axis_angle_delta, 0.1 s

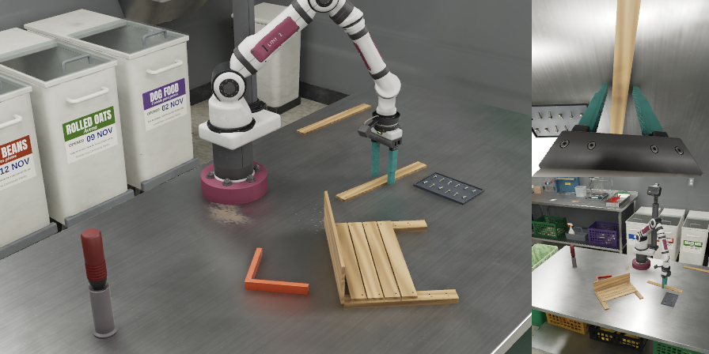R 269 271 18, -1 0 -100, -98 18 0, 46. Camera 1293 -1259 952, -61 65 -45, 74 67 -3

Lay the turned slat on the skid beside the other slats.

position: 0.0 0.0 -0.3; rotation: 0.06 -0.05 1.00 0.2; gripper: 2.6
